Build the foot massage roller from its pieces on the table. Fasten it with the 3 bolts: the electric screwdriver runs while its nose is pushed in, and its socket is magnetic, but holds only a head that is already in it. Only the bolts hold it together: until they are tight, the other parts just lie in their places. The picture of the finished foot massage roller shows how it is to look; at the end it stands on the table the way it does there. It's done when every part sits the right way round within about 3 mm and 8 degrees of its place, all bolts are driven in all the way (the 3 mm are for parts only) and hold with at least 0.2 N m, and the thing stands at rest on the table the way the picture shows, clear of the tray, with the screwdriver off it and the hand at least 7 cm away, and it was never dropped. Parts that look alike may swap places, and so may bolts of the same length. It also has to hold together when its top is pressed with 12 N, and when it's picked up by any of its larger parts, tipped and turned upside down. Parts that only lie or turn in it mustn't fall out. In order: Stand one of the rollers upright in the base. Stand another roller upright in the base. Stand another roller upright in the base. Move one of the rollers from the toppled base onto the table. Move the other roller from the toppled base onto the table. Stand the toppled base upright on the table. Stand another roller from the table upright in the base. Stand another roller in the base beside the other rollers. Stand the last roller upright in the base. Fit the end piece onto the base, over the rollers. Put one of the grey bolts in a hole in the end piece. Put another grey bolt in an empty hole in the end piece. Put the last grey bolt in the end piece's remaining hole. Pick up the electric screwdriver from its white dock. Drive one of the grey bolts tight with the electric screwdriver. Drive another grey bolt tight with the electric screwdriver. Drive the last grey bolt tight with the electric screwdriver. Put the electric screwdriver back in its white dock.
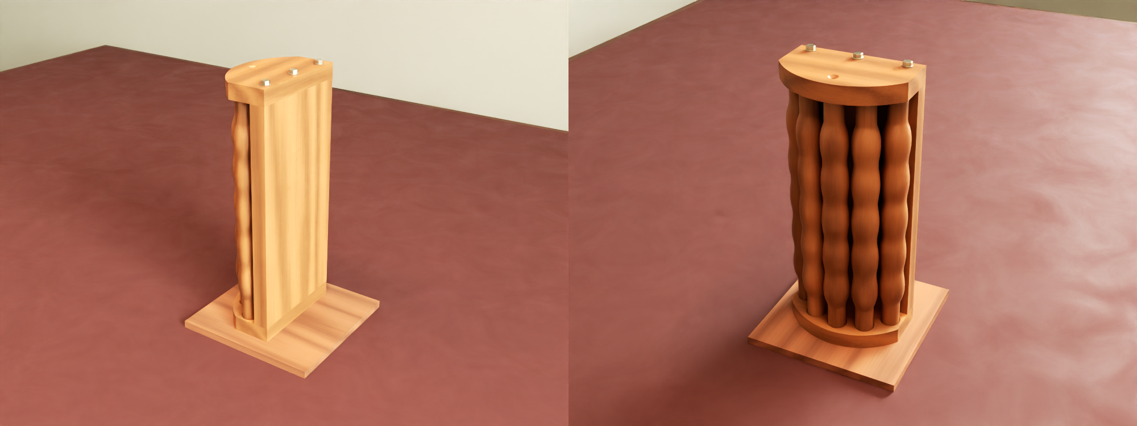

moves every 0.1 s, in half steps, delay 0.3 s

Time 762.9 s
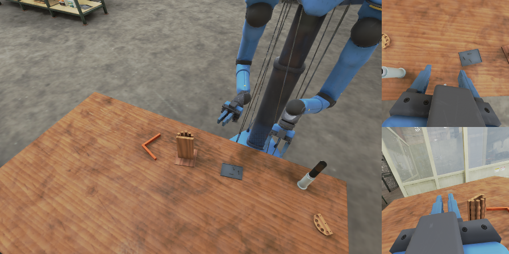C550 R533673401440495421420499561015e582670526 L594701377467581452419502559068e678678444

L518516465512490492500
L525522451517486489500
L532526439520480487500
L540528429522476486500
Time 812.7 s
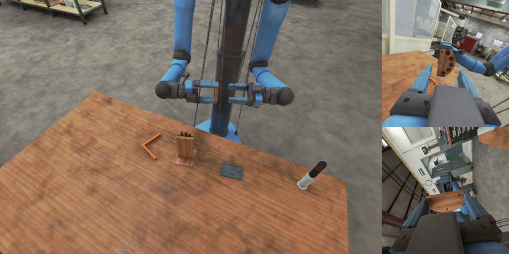C550 R527638413599499487503599514086e487645497 L539637413401499510511485598066e590650484

R472544489495504541500 L488532489497474466500
R466552488494506551500 L487538487499468461483
R461556487496506557500 L490544488501462457500
R455558486495506560500 L492544488505458456494
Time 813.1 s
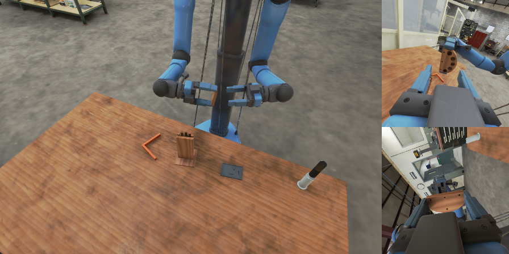C550 R524643412598514485488598513086e486645496 L538641411401511501500486599066e590650487

R454560484494508561500 L495542489509458459500
R453560485495508563500 L498540489512456459493
R450560484496508562500 L499538491515454460500
R449558483494508561500 L500538493517454463493
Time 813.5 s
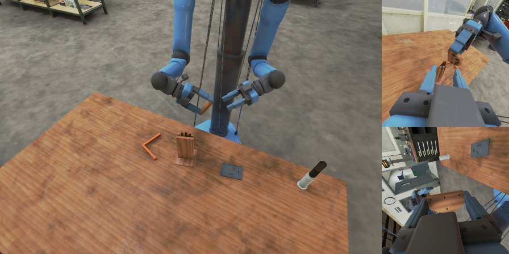C550 R515655409583552480449586511086e486644494 L535650408412541475469491594043e592649498

R450556484494508561500 L503540493521452465500
R453552485493508559500 L506540494523450469493
R456548487492506555500 L505538497525450472500
R460540490494506546500 L503536498525452477495
